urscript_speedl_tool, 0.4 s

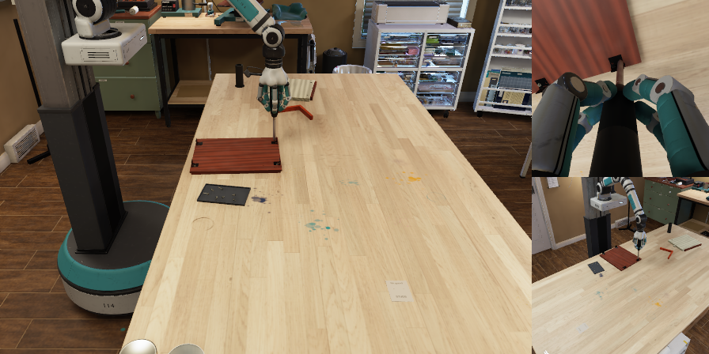R 28 595 1481, 1 100 -2, 94 0 35, 26, tips 0 -20 146, 17 -6 146, 12 16 146, -13 19 146, -21 -7 146. Base. Camera 1505, 0 52 86, 100 0 0

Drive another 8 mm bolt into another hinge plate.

speedl(in_tool([0.001, -0.001, 0.009, 0.00, 0.00, 0.00]), a=5)
rq_move(238)
set_thumb([0.000, 0.000, 0.000])
set_index([0.000, 0.000, 0.000])
set_middle([0.000, 0.000, 0.000])
set_ring([0.000, 0.000, 0.000])
set_little([0.000, 0.000, 0.000])
set_base([0.000, 0.000, 0.000])
